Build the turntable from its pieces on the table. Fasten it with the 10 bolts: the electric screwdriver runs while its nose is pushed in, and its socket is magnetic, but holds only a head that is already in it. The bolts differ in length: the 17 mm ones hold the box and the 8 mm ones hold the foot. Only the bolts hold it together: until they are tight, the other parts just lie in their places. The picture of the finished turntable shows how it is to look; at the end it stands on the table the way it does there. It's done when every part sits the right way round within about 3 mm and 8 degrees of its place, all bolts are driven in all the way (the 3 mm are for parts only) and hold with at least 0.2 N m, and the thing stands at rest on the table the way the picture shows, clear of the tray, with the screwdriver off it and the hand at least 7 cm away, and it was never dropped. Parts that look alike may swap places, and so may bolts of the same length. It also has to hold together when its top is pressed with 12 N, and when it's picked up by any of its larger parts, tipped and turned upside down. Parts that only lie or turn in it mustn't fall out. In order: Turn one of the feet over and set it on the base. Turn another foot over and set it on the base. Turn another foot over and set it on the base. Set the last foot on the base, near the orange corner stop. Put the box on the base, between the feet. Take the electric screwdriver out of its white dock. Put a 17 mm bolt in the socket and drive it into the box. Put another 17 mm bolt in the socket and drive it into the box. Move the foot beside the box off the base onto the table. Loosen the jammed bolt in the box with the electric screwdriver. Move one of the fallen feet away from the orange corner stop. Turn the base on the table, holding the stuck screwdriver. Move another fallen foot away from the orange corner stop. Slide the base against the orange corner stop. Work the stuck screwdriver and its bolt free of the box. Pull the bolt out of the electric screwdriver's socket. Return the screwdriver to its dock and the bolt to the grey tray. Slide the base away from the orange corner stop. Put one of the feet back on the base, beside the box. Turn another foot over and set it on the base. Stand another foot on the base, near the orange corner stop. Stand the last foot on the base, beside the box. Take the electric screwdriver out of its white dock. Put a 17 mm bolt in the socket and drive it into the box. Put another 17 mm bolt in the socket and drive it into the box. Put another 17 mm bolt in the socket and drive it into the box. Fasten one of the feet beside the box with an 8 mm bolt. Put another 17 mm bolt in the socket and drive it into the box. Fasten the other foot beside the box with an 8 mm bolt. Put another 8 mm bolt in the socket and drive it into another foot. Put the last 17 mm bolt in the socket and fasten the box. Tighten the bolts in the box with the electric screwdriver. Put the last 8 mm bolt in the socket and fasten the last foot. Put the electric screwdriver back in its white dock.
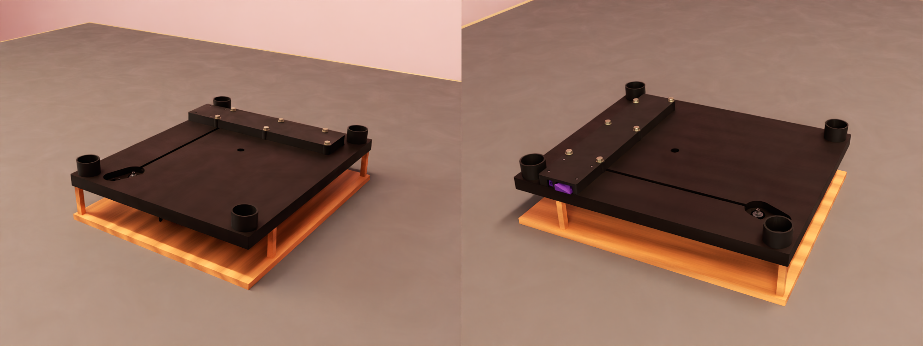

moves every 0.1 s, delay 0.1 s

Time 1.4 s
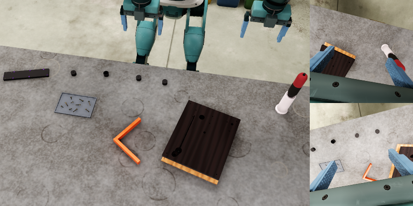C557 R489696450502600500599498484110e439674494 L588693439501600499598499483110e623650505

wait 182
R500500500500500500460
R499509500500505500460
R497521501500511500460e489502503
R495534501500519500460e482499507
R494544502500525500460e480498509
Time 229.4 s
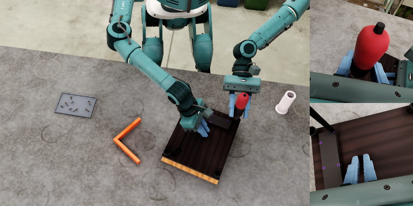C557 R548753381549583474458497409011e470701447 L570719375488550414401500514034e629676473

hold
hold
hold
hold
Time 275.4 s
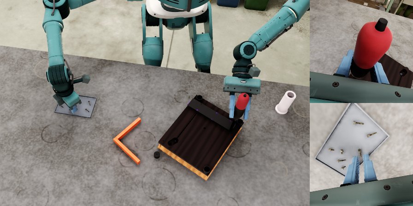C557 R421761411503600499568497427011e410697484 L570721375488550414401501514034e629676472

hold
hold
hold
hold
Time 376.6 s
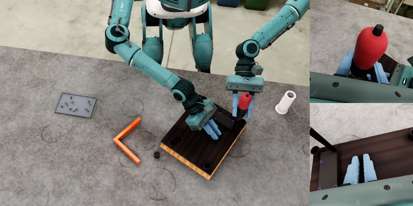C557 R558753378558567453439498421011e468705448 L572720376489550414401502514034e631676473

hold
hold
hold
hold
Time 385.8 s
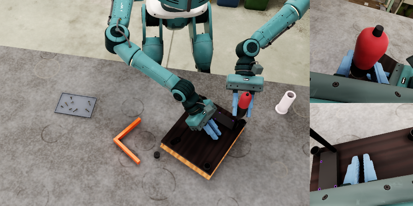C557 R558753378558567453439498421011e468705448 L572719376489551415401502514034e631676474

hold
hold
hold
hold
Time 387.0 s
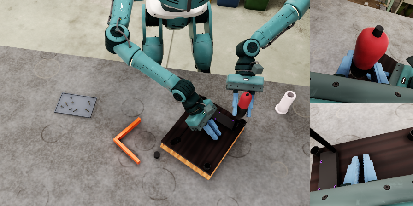C557 R558753378558567453439498421011e468705448 L572719376489551415401502514034e631675474

hold
hold
hold
hold
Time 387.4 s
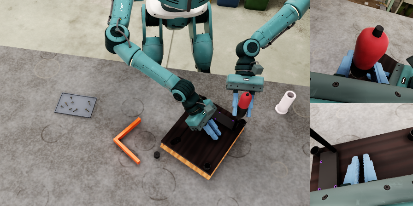C557 R558753378558567453439498421011e468705448 L572719376489551415401502514034e631675474

hold
hold
hold
hold
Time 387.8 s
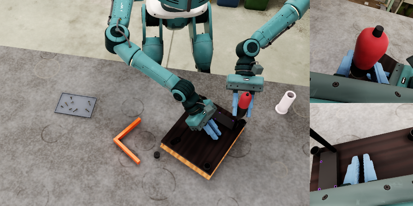C557 R558753378558567453439498421011e468705448 L572719376489551415401502514034e631675474

hold
hold
hold
hold
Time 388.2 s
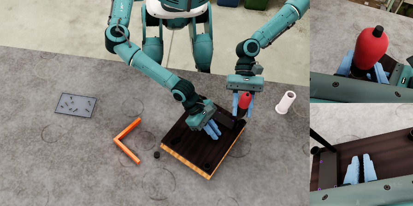C557 R558753378558567453439498421011e468705448 L572719376489551415401502514034e631675474

hold
hold
hold
hold
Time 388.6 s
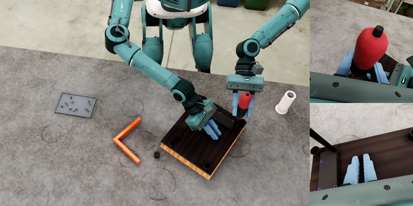C557 R558753378558567453439498421011e468705448 L572719376489551415401502514034e631675474

hold
hold
hold
hold
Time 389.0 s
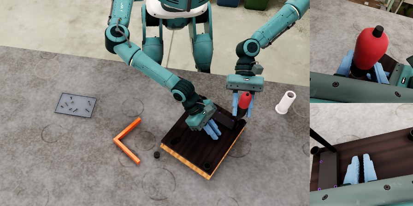C557 R558753378558567453439498421011e468705448 L572719376489551415401502514034e631675474

hold
hold
hold
hold
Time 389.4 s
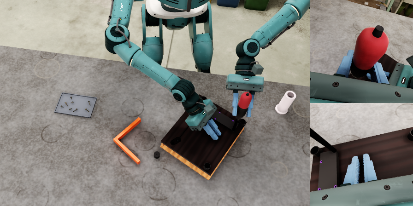C557 R558753378558567453439498421011e468705448 L572719376489551415401502514034e631675474

hold
hold
hold
hold
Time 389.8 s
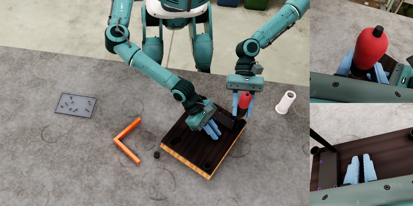C557 R558753378558567453439498421011e468705448 L572719376489551415401502514034e631675474

hold
hold
hold
hold
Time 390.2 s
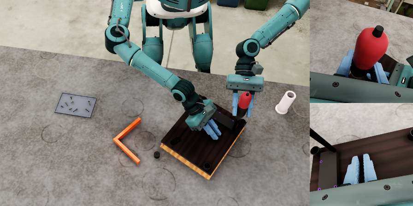C557 R558753378558567453439498421011e468705448 L572719376489551415401502514034e631675474

hold
hold
hold
hold
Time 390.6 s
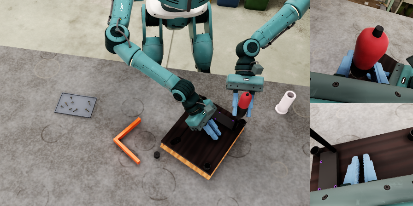C557 R558753378558567453439498421011e468705448 L572719376489551415401502514034e631675474

hold
hold
hold
hold
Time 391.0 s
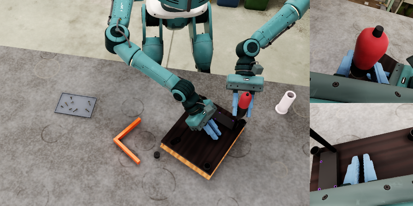C557 R558753378558567453439498421011e468705448 L572719376489551415401502514034e631675474

hold
hold
hold
hold
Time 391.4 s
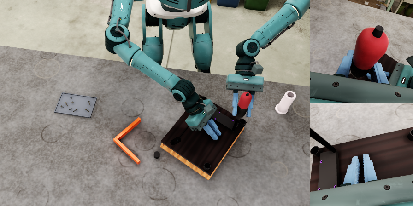C557 R558753378558567453439498421011e468705448 L572719376489551415401502514034e631675474

hold
hold
hold
hold
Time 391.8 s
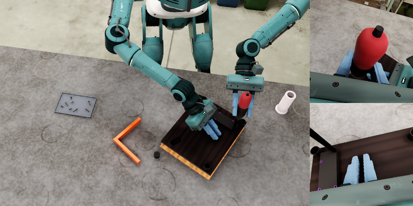C557 R558753378558567453439498421011e468705448 L572719376489551415401502514034e631675474

hold
hold
hold
hold
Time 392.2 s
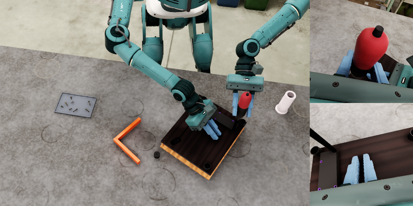C557 R558753378558567453439498421011e468705448 L572719376489551415401502514034e631675474

hold
hold
hold
hold
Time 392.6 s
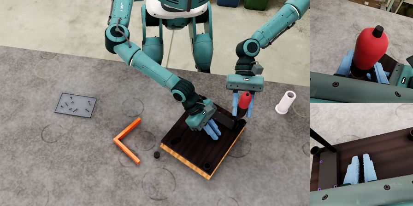C557 R558753378558567453439498421011e468705448 L572719376489551415401502514034e631675474

hold
hold
hold
hold
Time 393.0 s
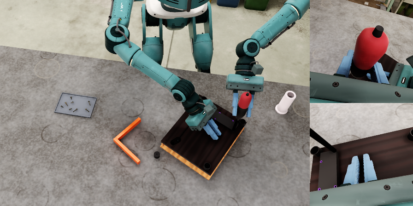C557 R558753378558567453439498421011e468705448 L572719376489551415401502514034e631675474

hold
hold
hold
hold
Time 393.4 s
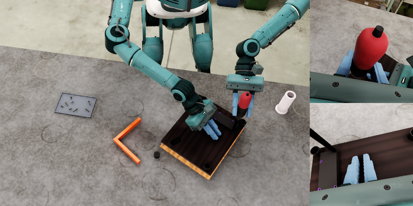C557 R558753378558567453439498421011e468705448 L572719376489551415401502514034e631675474

hold
hold
hold
hold
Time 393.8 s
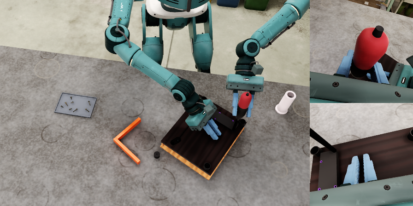C557 R558753378558567453439498421011e468705448 L572719376489551415401502514034e631675474

hold
hold
hold
hold
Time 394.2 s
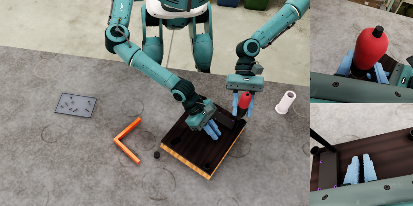C557 R558753378558567453439498421011e468705448 L572719376489551415401502514034e631675474

hold
hold
hold
hold
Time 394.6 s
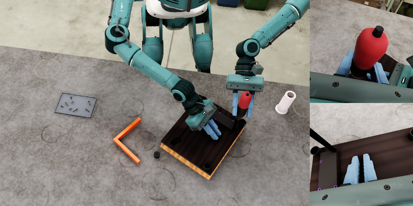C557 R558753378558567453439498421011e468705448 L572719376489552415401502514034e631675474

hold
hold
hold
hold
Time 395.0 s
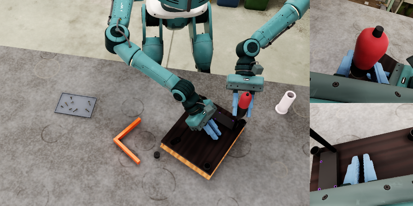C557 R558753378558567453439498421011e468705448 L572719376489552415401502514034e631675474

hold
hold
hold
hold
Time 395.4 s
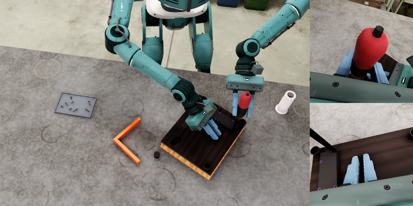C557 R558753378558567453439498421011e468705448 L572719376489552415401502514034e631675474

L500500499
L500499499
L500498499
hold
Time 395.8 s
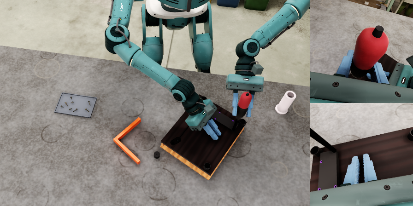C557 R558753378558567453439498421011e468705448 L572719376489552415401502514034e631675474

L500497499
L500496500e499495502
hold
L500495500
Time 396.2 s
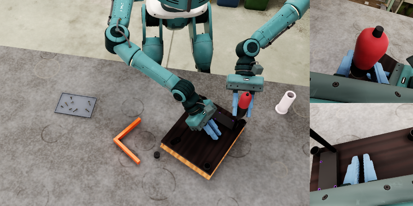C557 R558753378558567453439498421011e468705448 L572719376489552415401502514034e631674474

hold
hold
hold
hold
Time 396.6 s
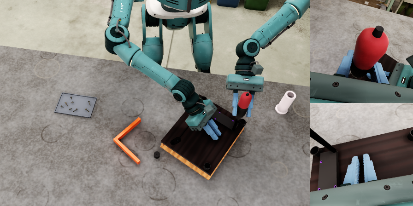C557 R558753378558567453439498421011e468705448 L572719376489552415401502514034e631674474

hold
hold
hold
hold
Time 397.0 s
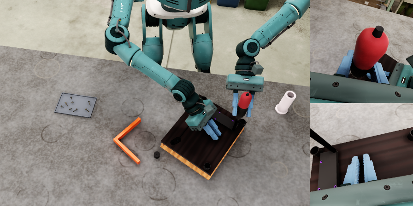C557 R558753378558567453439498421011e468705448 L572719376489552415401502514034e631674474

hold
hold
hold
hold
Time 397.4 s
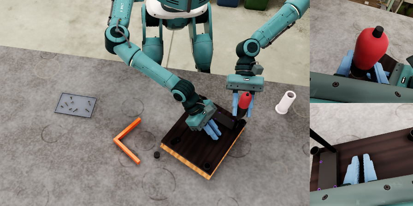C557 R558753378558567453439498421011e468705448 L572719376489552415401502514034e631674474

hold
hold
hold
hold
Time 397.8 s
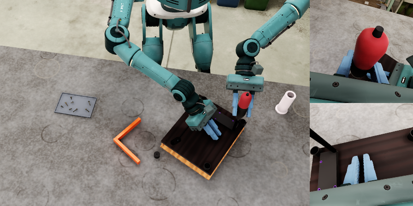C557 R558753378558567453439498421011e468705448 L572719376489552415401502514034e631674474

hold
hold
hold
hold
